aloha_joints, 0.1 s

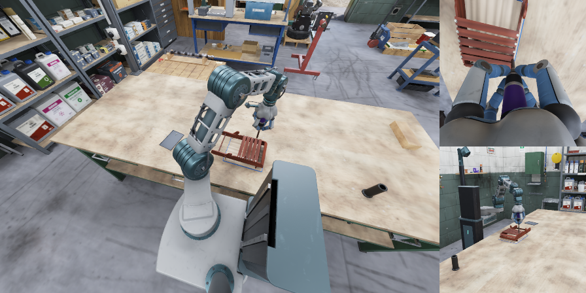R joints 68 56 30 86 -3 64 6, -114 -520 181, 1 -2 -100, -60 -80 1, 21, tips 0 -20 156, 19 0 156, 0 20 155, -19 0 154. Torso joints 572. Base. Head -75 54. Camera -41 92 775, 15 -57 -81, -97 -26 0
[1.184, 0.983, 0.517, 1.501, -0.050, 1.115, 0.097, 0.13, 0.000, -0.020, 0.156, 0.019, 0.000, 0.156, 0.000, 0.020, 0.155, -0.019, 0.000, 0.154, 0.572, 0.000, 0.000, 0.000, -1.310, 0.942]

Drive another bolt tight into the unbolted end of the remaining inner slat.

[1.185, 0.981, 0.519, 1.500, -0.049, 1.116, 0.096, 0.04, 0.001, 0.004, 0.142, -0.019, -0.004, 0.128, 0.004, -0.016, 0.129, 0.015, -0.005, 0.130, 0.572, 0.000, 0.000, 0.000, -1.309, 0.942]
